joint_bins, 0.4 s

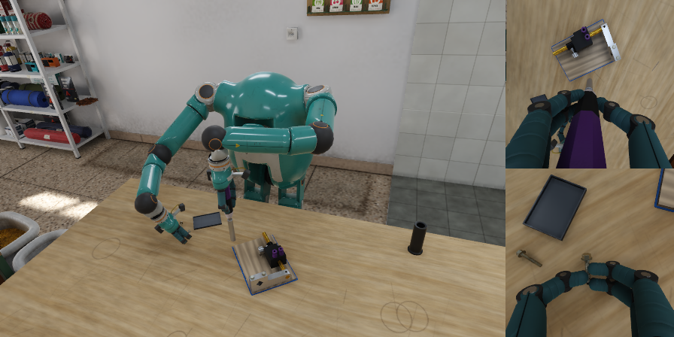R joints 59 34 -41 66 78 -101 -27, 471 -167 32, -35 24 -90, 50 86 3, 0, tips 0 -11 129, 12 6 130, -12 6 130. L joints 96 37 -62 77 90 -103 -107, 518 69 270, -2 2 -100, 97 23 -2, 16, tips 0 16 145, 12 -16 146, -12 -19 146. Torso joints 477. Base. Camera 1220 502 906, -77 -37 -53, -38 92 -9

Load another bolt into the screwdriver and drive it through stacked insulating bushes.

122 112 159 86 166 131 163 1 128 129 127 128 128 128 128 128 128 152 104 117 120 143 131 121 2 128 128 128 128 128 128 128 128 128 128 128 128 128
